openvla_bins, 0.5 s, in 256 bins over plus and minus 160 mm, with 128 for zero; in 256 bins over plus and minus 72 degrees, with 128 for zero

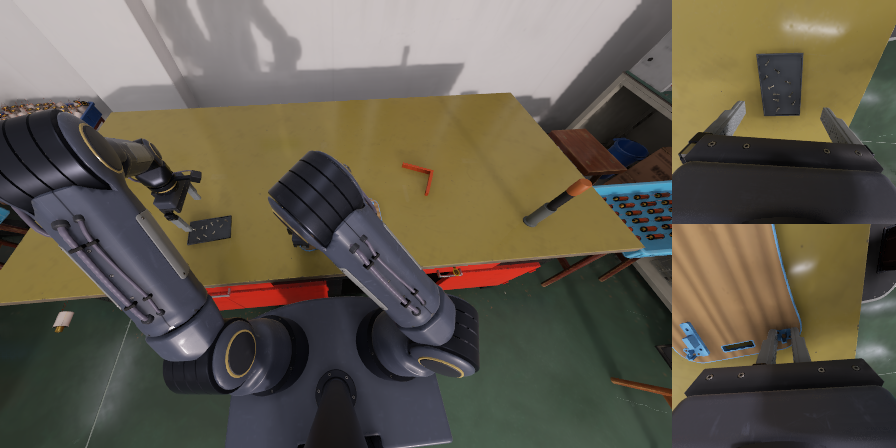R -102 62 770, 0 51 86, -4 86 -51, 19. L -455 -38 707, 0 51 86, 9 85 -51, 110. Base. Camera 718, 0 -51 -86

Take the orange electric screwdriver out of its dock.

128 118 111 128 128 128 45 128 128 128 128 128 128 255 128 128 128
